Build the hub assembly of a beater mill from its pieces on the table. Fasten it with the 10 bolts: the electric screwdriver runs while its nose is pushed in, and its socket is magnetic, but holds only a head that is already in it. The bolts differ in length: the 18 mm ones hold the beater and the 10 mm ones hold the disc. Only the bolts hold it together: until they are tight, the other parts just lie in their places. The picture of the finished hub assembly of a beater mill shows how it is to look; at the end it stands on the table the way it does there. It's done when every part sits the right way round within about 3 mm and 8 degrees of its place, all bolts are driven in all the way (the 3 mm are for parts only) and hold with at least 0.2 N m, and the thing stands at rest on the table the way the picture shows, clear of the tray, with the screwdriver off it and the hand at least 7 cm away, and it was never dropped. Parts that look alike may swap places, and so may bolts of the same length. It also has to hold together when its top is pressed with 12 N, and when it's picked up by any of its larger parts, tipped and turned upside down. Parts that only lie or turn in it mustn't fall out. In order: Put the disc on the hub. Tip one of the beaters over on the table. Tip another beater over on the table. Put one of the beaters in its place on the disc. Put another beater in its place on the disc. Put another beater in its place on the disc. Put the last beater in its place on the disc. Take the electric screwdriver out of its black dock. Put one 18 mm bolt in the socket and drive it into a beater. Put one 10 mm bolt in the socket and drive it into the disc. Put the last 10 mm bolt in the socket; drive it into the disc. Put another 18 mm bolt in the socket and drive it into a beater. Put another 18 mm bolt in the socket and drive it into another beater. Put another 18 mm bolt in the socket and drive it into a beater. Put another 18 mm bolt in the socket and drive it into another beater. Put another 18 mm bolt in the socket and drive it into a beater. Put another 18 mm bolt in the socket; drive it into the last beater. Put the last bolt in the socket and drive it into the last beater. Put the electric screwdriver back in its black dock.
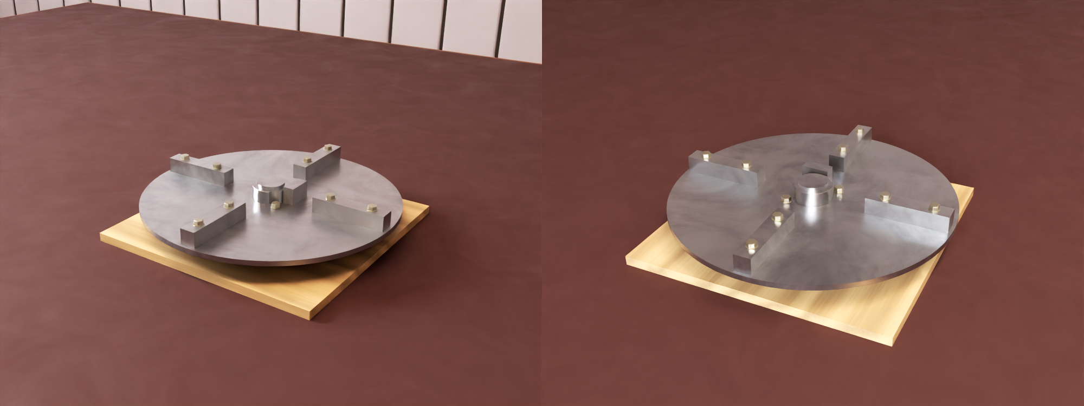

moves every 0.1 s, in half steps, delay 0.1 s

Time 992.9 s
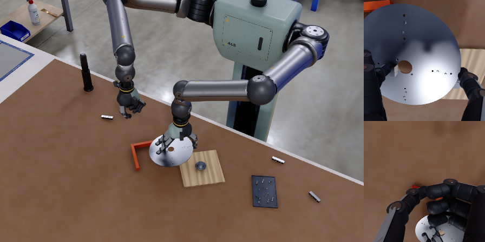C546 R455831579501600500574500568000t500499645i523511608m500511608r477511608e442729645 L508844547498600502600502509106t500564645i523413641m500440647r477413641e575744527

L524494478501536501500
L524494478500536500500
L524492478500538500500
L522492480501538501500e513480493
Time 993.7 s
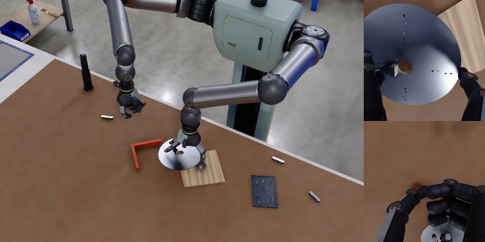C546 R455831579501600500574500568000t500499645i523511608m500511608r477511608e442729645 L517844537500600503588502453106t500564645i523413641m500440647r477413641e583737521

L521496481500538500500
L519496483500538500500
L515494484501536501500
L514492483501536501500e500484503
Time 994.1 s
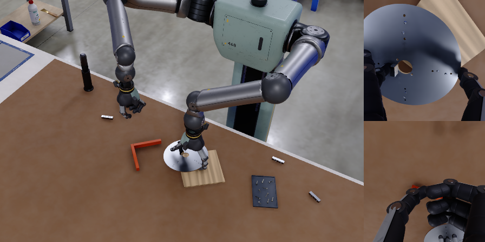C546 R455831579501600500574500568000t500499645i523511608m500511608r477511608e442729645 L521844533501600504571502429106t500564645i523413641m500440647r477413641e585735520

L517494483501536501500
L517494485501536501500
L518494484500538500500
L515496487501536499500m500537499
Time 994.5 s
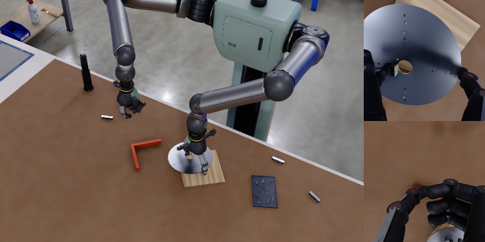C546 R455831579501600500574500568000t500499645i523511608m500511608r477511608e442729646 L524844529502600504552502414106t500564645i523413641m500440647r477413641e586732520

L515498487503532500500
L512498490501528501500
L514502491500524500500
L511506494500520500500
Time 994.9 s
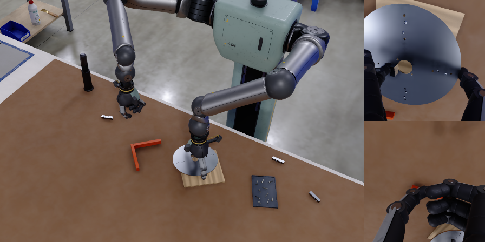C546 R455831579501600500574500568000t500499645i523511608m500511608r477511608e442729646 L527845526504600503527502404106t500564645i523413641m500440647r477413641e586730520

L508506494501514501500
L506506497501508501500e492504503
L503506500
L501504501
